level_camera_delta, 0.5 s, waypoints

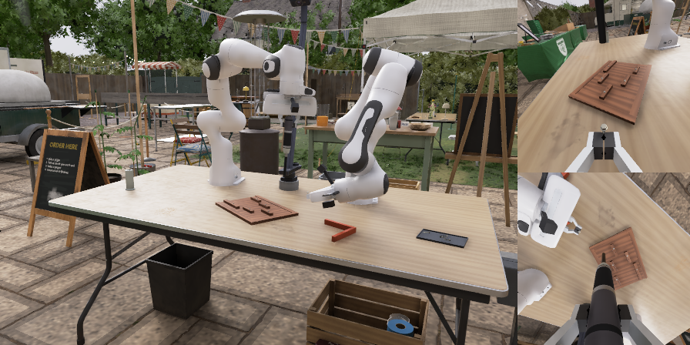R 113 139 1492, -6 100 0, -99 -6 -11, 30. L 197 403 1432, -86 28 44, 48 11 87, 2. Camera 511, 0 21 98, 100 0 0

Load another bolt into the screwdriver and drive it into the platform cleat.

R503510473500500493470 L432489526524497518498
